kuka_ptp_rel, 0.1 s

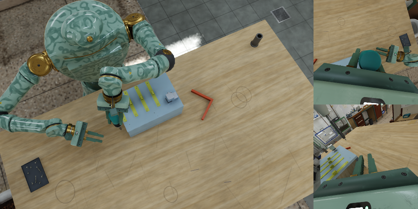R joints 71 68 -59 130 75 -26 -151, 539 -130 190, 56 78 -27, 76 -62 -19, 13. L joints 127 7 -61 79 132 -130 90, 555 -28 395, 41 -24 -88, -50 -86 0, 34. Torso joints 177. Base. Camera 864 8 1384, -29 13 -95, 43 90 0

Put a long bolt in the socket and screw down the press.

R: PTP_REL {A1 1.38, A2 2.27, A3 -0.57, A4 -1.73, A5 8.72, A6 -3.97, A7 -2.93}
R: GRIP(10.1)
L: PTP_REL {A1 -0.48, A2 1.73, A3 -0.56, A4 3.82, A5 0.46, A6 0.76, A7 1.67}
L: GRIP(0.0)
